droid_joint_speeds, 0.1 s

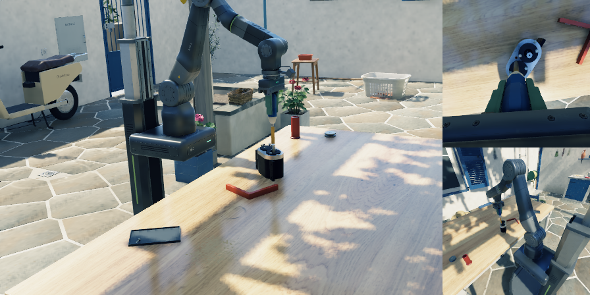R joints 0 31 84 0 64 6, 546 -65 1004, 0 0 -100, -10 -100 0, 30. Torso joints 455. Base. Camera 1391 -1759 1441, -51 81 -29, 85 52 -5

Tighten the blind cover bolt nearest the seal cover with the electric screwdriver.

[0.01, 0.02, 0.04, 0.00, -0.06, -0.01, 0.82, 0.000, 0.000, 0.000, 0.00]
